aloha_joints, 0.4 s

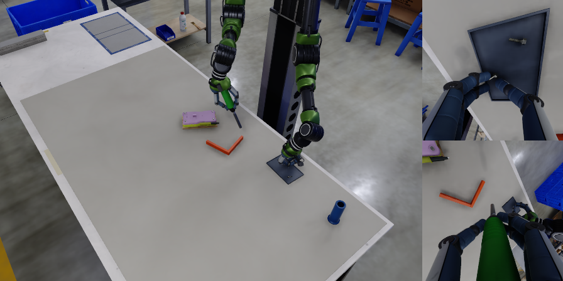R joints -44 28 70 -14 -86 -96, 483 218 1007, -22 39 -90, -75 52 41, 16, tips 0 -17 146, 12 16 146, -12 17 146. L joints 52 10 57 36 -71 99, 351 486 782, -20 -14 -97, 93 -35 -14, 8, tips 0 13 145, 12 -12 146, -12 -12 146. Torso joints 797. Base. Camera 1246 1074 1995, -42 -55 -73, -79 61 0
[0.911, 0.176, 1.001, 0.633, -1.231, 1.721, 0.06, 0.000, 0.013, 0.145, 0.012, -0.012, 0.146, -0.012, -0.012, 0.146, -0.771, 0.493, 1.217, -0.249, -1.507, -1.669, 0.13, 0.000, -0.017, 0.146, 0.012, 0.016, 0.146, -0.012, 0.017, 0.146, 0.797, 0.000, 0.000, 0.000]

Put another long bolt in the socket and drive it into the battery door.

[0.911, 0.175, 1.001, 0.632, -1.231, 1.721, 0.00, 0.000, 0.006, 0.145, 0.012, -0.004, 0.147, -0.012, -0.004, 0.147, -0.771, 0.492, 1.220, -0.249, -1.509, -1.670, 0.01, 0.000, -0.007, 0.142, 0.012, 0.010, 0.145, -0.012, 0.007, 0.143, 0.797, 0.000, 0.000, 0.000]
